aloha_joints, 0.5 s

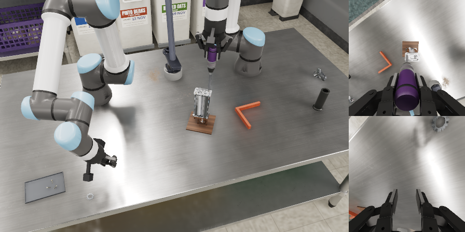R joints -21 17 106 105 78 7, 568 -415 101, -22 30 -93, -51 -84 -16, 36. L joints 33 1 82 83 90 3, 407 42 400, 1 1 -100, -50 -87 -1, 32. Camera 1279 -347 1043, -67 19 -72, 27 96 -1
[0.568, 0.016, 1.424, 1.441, 1.578, 0.047, 0.37, -0.362, 0.299, 1.851, 1.829, 1.362, 0.123, 0.42]

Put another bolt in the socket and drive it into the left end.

[0.567, 0.011, 1.457, 1.470, 1.576, 0.047, 0.00, -0.380, 0.381, 1.887, 2.230, 1.551, -0.003, 0.42]
